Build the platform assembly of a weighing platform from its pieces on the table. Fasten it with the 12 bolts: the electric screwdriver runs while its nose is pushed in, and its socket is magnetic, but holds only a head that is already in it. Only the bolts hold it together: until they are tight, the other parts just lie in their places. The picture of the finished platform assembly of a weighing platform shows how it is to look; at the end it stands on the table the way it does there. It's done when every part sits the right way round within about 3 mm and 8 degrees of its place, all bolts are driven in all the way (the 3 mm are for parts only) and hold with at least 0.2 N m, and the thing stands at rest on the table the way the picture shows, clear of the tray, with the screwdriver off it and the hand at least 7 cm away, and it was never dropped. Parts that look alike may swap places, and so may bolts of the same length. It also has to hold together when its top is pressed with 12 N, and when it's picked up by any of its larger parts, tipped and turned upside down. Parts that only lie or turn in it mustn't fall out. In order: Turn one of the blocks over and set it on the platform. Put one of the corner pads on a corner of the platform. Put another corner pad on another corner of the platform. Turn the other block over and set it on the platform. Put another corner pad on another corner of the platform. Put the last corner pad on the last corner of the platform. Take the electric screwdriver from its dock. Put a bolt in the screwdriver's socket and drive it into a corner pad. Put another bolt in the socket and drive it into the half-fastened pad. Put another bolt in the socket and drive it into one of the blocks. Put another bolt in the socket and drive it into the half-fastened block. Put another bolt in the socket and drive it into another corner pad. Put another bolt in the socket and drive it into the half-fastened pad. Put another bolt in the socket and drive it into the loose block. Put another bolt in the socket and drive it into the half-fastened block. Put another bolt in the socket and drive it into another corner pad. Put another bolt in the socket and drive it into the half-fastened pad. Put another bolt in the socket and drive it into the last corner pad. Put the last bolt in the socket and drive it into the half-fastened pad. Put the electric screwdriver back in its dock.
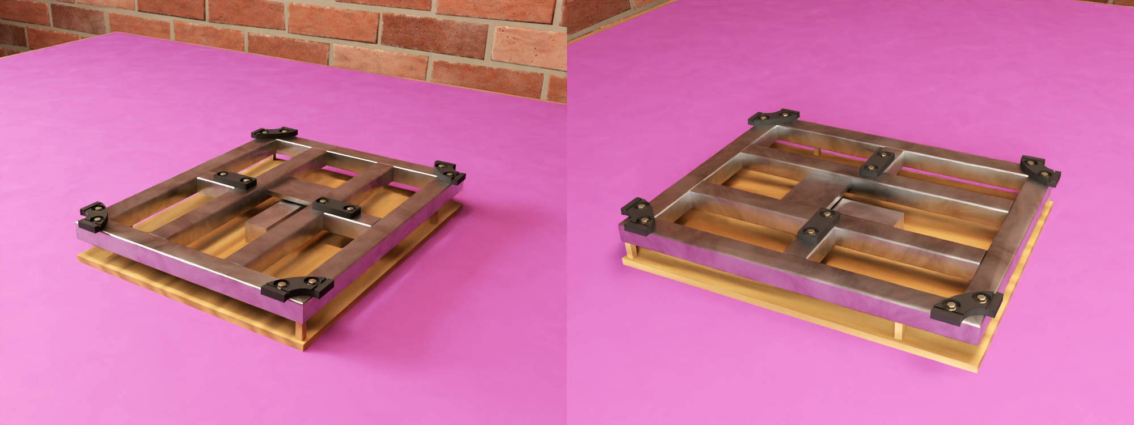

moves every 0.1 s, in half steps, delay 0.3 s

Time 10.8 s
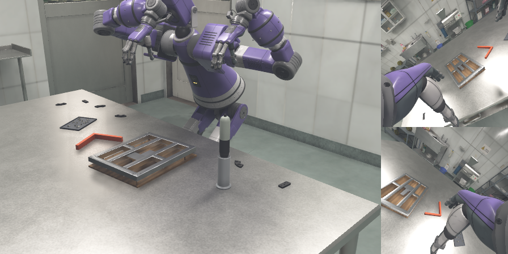C521 R453584664500600500431500428096t515488623i521606624m504606625r487607622e408554721 L534580626500600500569500572096t515512623i521394624m504394625r487393622e598588654

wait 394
Li498500500m500513500r500505501
Li496500500m500539491r500528499
Li495500500m501556468r501560478
Lm502546454r502558452
Li498500500m502522460r504533448
Lr502508471
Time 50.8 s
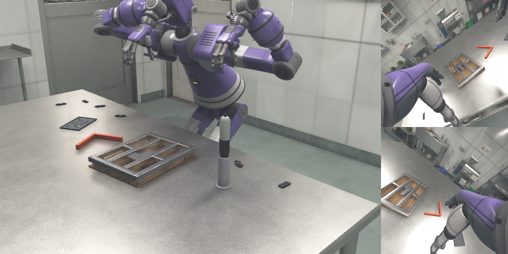C521 R453584664500600500431500428096t515488623i521606624m504606625r487607622e408554721 L534580626500600500569500572089t515512623i518395624m504422621r487413622e598588654

Lr500501491
Lr500500496
hold
Rm500497500
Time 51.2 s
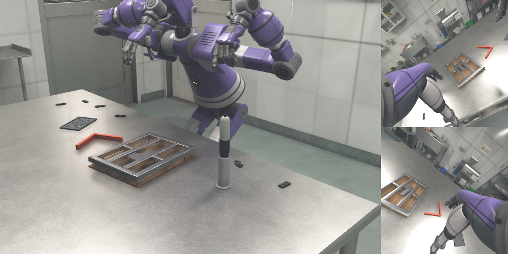C521 R453584664500600500431500428096t515488623i521606624m504606625r487607622e408554721 L534580626500600500569500572072t515512623i516395624m506456575r490460570e598588654

Ri498500500m500480498r500487501
Ri496500500m501453483r500460494
Ri495500500m502445459r502439468
Rm502461454r503450451
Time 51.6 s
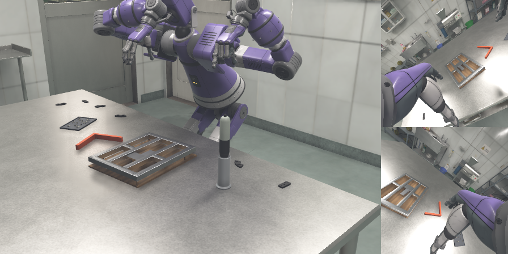C521 R453584664500600500431500428096t515488623i521606624m504604625r487606622e408554721 L534580626500600500569500572072t515512623i515394624m506456575r490460566e598588654

Ri498500500m501485468r503476453
hold
Rm500500496r500500491
Rr500500498
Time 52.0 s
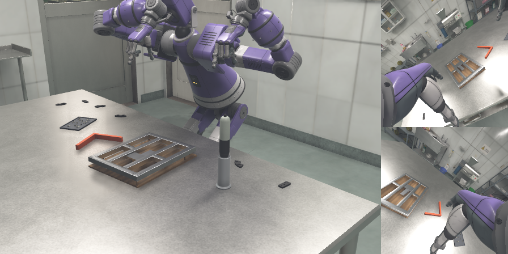C521 R453584664500600500431500428072t515488623i516604624m506545582r490541583e408554721 L534580626500600500569500572072t515512623i515394624m506456575r490460566e598588654

R500496500 L500496500
R500484500e502482504 L500484500
R502466502e504462508 L502468502e488484484
R502452502e504448510 L502454502
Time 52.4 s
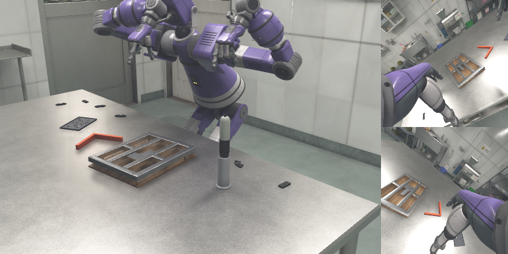C521 R453584664500600500431500428072t515488623i515605624m506544574r490540567e408554721 L534580626500600500569500572072t515512623i515394624m506456575r490460566e598588654

R500446500e504442510 L500444500498500500500
R498444500e504440510 L498446500
R498446500e504442510 L498446500e484460484
R500458500e502452506 L500456500
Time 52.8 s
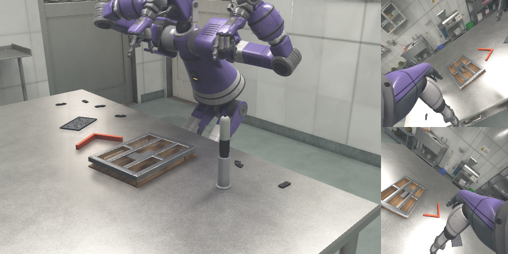C521 R454575665500600500431500428072t515488623i515605624m506544574r490540567e409547722 L534571626500600500569500572072t515512623i515394624m506456575r490460566e596583652

R500474498 L500470498e486480488
R498490498 L498490498
hold
L500502500502500500500
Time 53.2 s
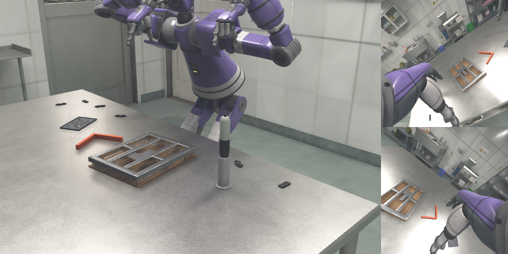C521 R453565665500600500431500428072t515488623i515605624m506544574r490540567e411535724 L534561626500600500569500572072t515512623i515394624m506456575r490460566e594574650

hold
hold
hold
hold
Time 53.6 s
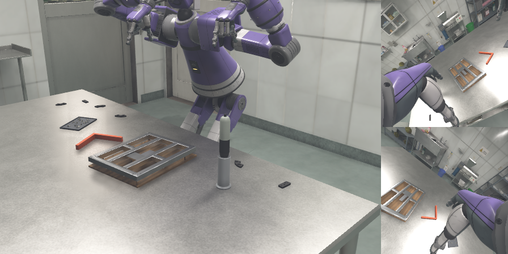C521 R453564664500600500431500428072t515488623i515605624m506544574r490540567e410533725 L534560626500600500569500572072t515512623i515394624m506456574r490460566e593573649

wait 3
R502500500
R506502500500500496500
R510508502502500490500
R518514502502498482500
R526516504502498474500
R536518506504498464500
R544520507505498456500
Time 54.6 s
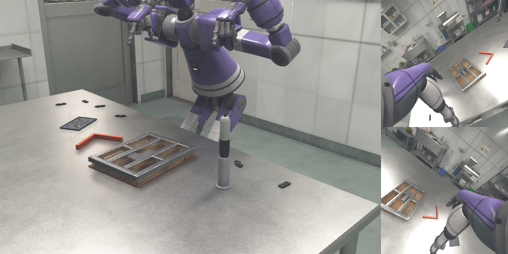C521 R455565664503600501431503428072t515488623i515605624m506544574r490540567e410534724 L534560626500600500569500572072t515512623i515394624m506456575r490460566e593573649

R548516511507500450500
R556512515509502442500e480550504
R560504519511504436500 Le496502496
R560492521515506430500e482566508
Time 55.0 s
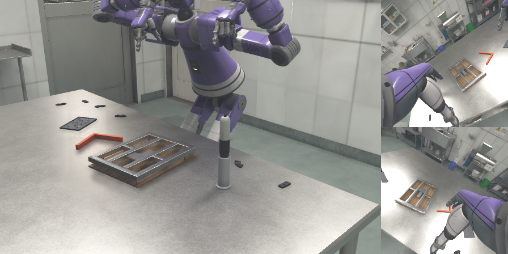C521 R463569666528596503435521427072t515488623i515606624m506544574r490540567e407541724 L534560626500600500569500572072t515512623i515394624m506456574r490460566e593573649

R560480525519508420500
R552460527523510416500
R540450527529512410500
R526432526535514406500e486588528
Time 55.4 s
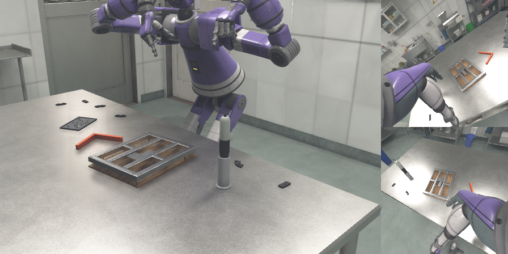C521 R478569670569572509451555432072t515488623i515606624m506544574r490540567e403555725 L534560626500600500570500572072t515512623i515394624m506456574r490460566e593573649

R504420522541514401500
R478412518545514399500
R450408513551514395500
R418412507557512391500
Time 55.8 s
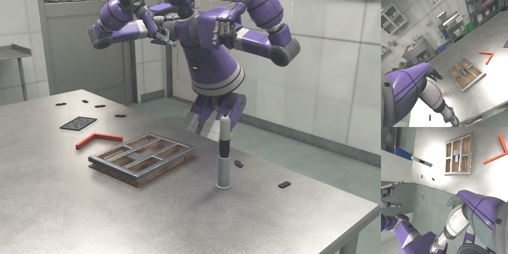C521 R488555676599512509494586450072t515488623i515606624m506544574r490540567e401572729 L534560626500600500570500572072t515512623i515394624m506456574r490460566e593573649

R390424501561508389500
R362444496562504387500
R340468494562500387500
R324496494562498385500
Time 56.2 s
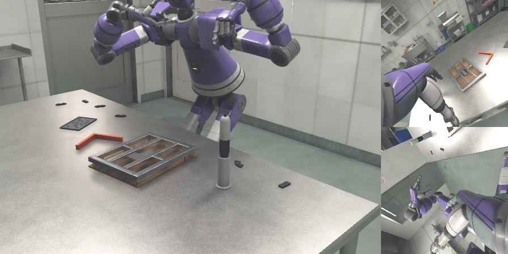C521 R478533678579440489557579479072t515488623i515606624m506544574r490540567e401592739 L534560626500600500570500572072t515512623i515394624m506456574r490460566e593573648

R316526496560494383500
R314558503556492383500
R322588510550490383500
R334612520546492385500
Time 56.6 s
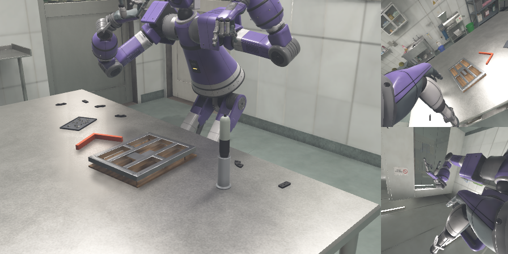C521 R442524676513414450599514502072t515488623i515606624m506544574r490540567e406610755 L534560626500600500570500572072t515512623i515394624m506456574r490460566e593573648

R350630532542494387500
R363648546541498389500
R377656560537504395500
R387660578537514405500
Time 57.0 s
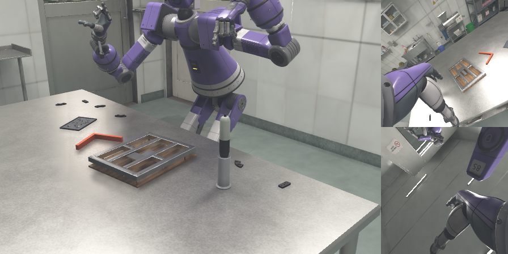C521 R406540676462448423581441500072t515488623i515606624m506544574r490540567e416622775 L534560626500600500570500572072t515512623i515394624m506456574r490460566e593573648

R399654595541522421500e541488589
R408648617545528431500
R424632629547530443500e531468582
R442614631547528451500e525462572
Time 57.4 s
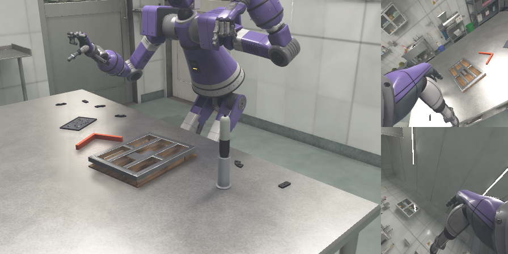C521 R374578689446518418508404473072t515488623i515606624m506544574r490540567e426624796 L534560626499600500570500572072t515512623i515394624m506456574r490460566e593573649

R462596629545524453500e521458566
R480576622543520457500e515456558
R494560614539516461500
R503548604536514466500
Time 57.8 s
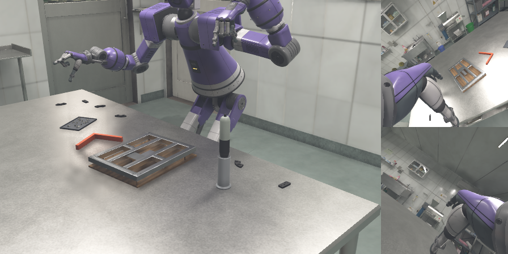C521 R358609717451566443460425448072t515488623i515606624m506544574r490540567e433617815 L534560626499600500570500572072t515512623i515394624m506456574r490460566e593573648

R511534592532510468500
R515524580530508470500
R517516568526506474500
R519510556522504478500e498464520
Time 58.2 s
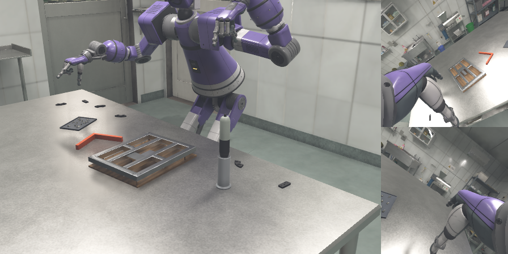C521 R356623740467589467437454438072t515488623i515606624m506544574r490540567e436607826 L534560626500600500570500572072t515512623i515394624m506456574r490460566e593573648

R519504546520502480500
R517502538516500484500e494470514
R514500530512500486500
R510498522510500490500
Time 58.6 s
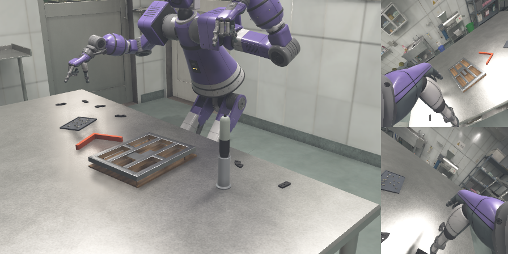C521 R361629758488599489426483435072t515488623i515606624m506544574r490540567e436598832 L534560626500600500569500572072t515512623i515394624m506456574r490460566e593573648

R506498512506500494500
R504500506504500496500e498488502
hold
hold
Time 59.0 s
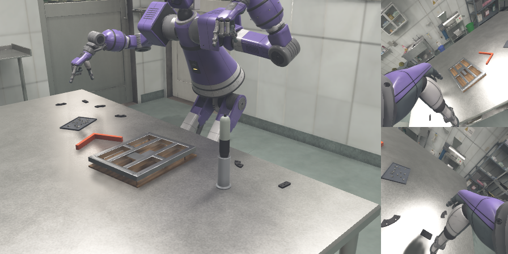C521 R365629765498600498425497434072t515488623i515606624m506544574r490540567e436594834 L534560626500600500569500572072t515512623i515394624m506456574r490460566e592573648

hold
hold
R500500500
L500500498
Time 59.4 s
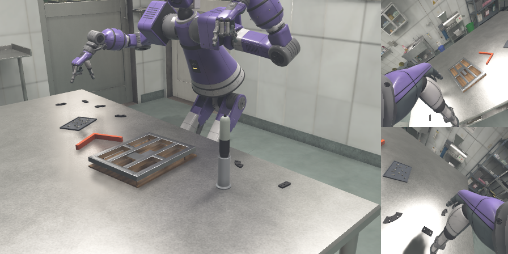C521 R366629766500600500425500434072t515488623i515606624m506544574r490540567e436592835 L534560626500600500569500572072t515512623i515394624m506456574r490460566e593573649

L498504494500498500500
L494512486502496502500
L488520478504496504500e494516496
L484528468506494504500
L479538462506492506500e490526496
L473548456506490506500e486534496
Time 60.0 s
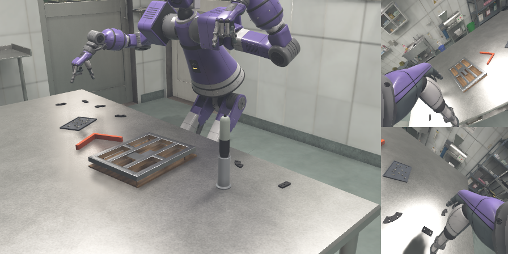C521 R366629766500600500425500434072t515488623i515606624m506544574r490540567e436592835 L533561625499600501568500573072t515512623i515394624m506456574r490460566e593574649

L469556452506490506500e482538494
L463568448506490504500e480540494
L455578449504490504500e478544494
L449582453502492502500e474544494
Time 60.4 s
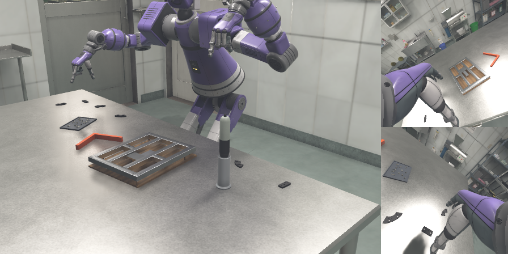C521 R366629766500600500425500434072t515488623i515606624m506544574r490540567e435593835 L529569617495600506564499577072t515512623i515394624m506456574r490460566e590579648

L443590459502494502500e468548494
L438592465e466546494
L432594471500500498500e462546495
L428590481498502496500e460542495
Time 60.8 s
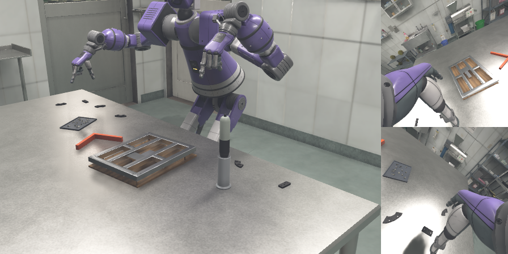C521 R366629766500600500425500434072t515488623i515606624m506544574r490540567e435593835 L519586606493599510559496581072t515512623i515394624m506456574r490460566e586588646

L426586489494506498500
L424586497492508498500
L426576503492508496500
L430566509492510496500
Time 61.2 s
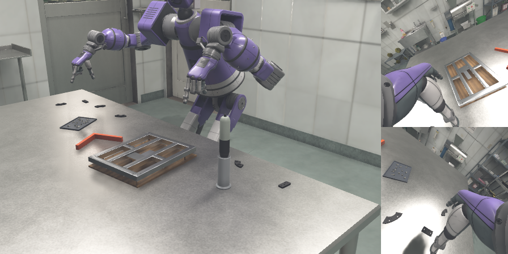C521 R366629766500600500425500434072t515488623i515606624m506544574r490540567e436592835 L505605600494599511558494581072t515512623i515394624m506456574r490460566e577596645

L436558513492512498500e468524496
L444548515492510498500
L456536513492508498500e478512498
L468524510494508500500
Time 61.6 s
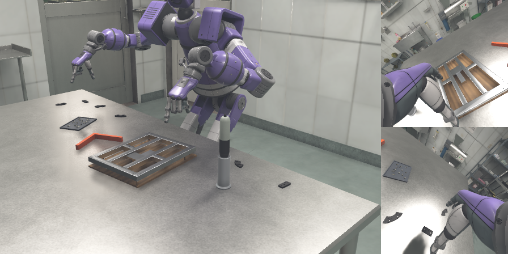C521 R366629766500600500425500434072t515488623i515606624m506544574r490540567e436592835 L489622600498600506563496577072t515512623i515394624m506456574r490460566e569604644

L480516508496506500500
L490508504
hold
hold
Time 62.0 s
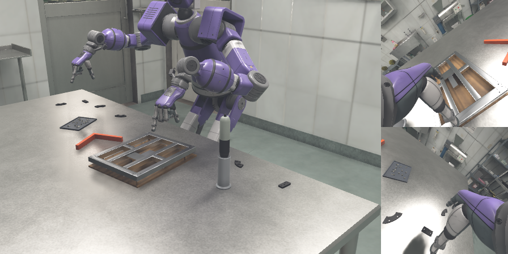C521 R366629766500600500425500434072t515488623i515606624m506544574r490540567e436592835 L480630602500600501568499573072t515512623i515394624m506456574r490460566e564606643

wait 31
Rt500501500i500499500
R500514500t500507502i500493502
R500530500t500512501i500489501
R500550502t500514500i500485498
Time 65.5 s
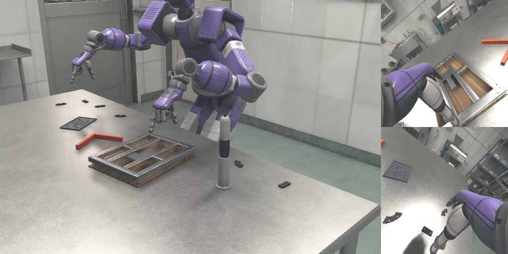C521 R366629766500600500425500434072t515488623i515605624m506544574r490540567e436592835 L478631603500600500569500572072t515512623i515394624m506456574r490460566e563607643

R500564500t500511497i500488494
R500572500t500509492i500489487
R500570500t500511485i500489485
R500564502t501510485i501489489
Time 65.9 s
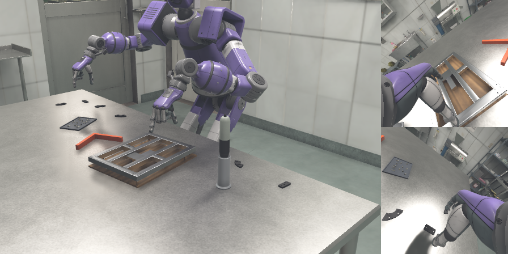C521 R366637766500600500425500434050t515502624i516590624m506544574r490540567e437594834 L478631603500600500569500572072t515512623i515394624m506456574r490460566e563607643

R500554502t501511490i501490495
R500542500t501510496i501494499
R500532500t500505498i501498498m500500499r500500499
R500518500t501511496i502491496m500500497r500500497
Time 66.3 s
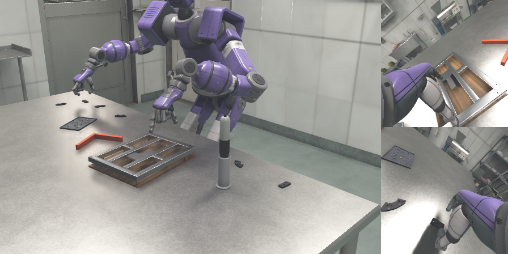C521 R366652766500600500425500434030t516515609i516575608m506544574r490540567e438597833 L478631603500600500569500572072t515512623i515394624m506456574r490460566e563607643

Rt501516495i502485494
R500500500t501517495i502485494m500500497r500500497
Rt502512497i502489497m500500497r500500497
Rt500490504i498510506m500500502r500500503
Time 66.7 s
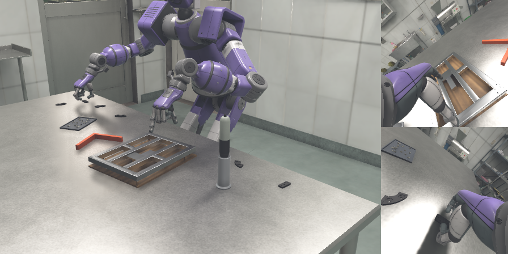C521 R366657766500600500425500434014t517526605i518567605m506544572r490540565e438599832 L478631603500600500569500572072t515512623i515394624m506456574r490460566e563607643

Rt499486505i497513506m500499504
Ri498512505
Ri499504501m500500502
hold
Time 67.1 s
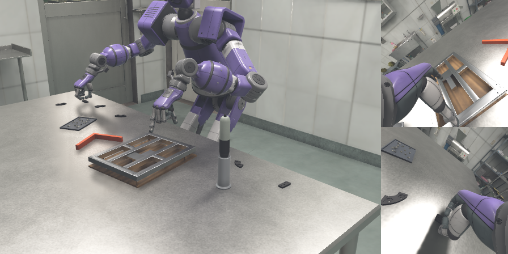C521 R366657766500600500425500434003t518534604i519561605m506544571r490540564e438599832 L478631603500600500569500572072t515512623i515394624m506456574r490460566e563607643

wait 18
R500504500
R500508500500502500500
R500508500
R500508500
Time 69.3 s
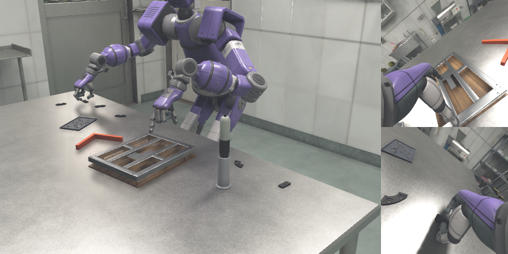C521 R366657766500600500425500434015t517526606i517568608m506543574r490540566e438599832 L478631603500600500569500572072t515512623i515394624m506456574r490460566e563607643

R500508502
R500508502
R500506500
R500506500
